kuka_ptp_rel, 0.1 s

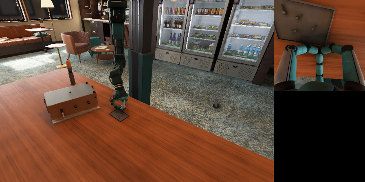R joints -55 -5 104 19 -64 149, 241 292 -3, 0 0 -100, -12 -99 0, 11, tips 0 -13 135, 13 7 135, -12 7 135. Torso joints 689. Base. Camera 618 1034 616, -49 -71 -50, -83 56 1

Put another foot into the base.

PTP_REL {A1 0.07, A2 0.02, A3 0.26, A4 0.00, A5 -0.28, A6 0.03}
GRIP(0.0)
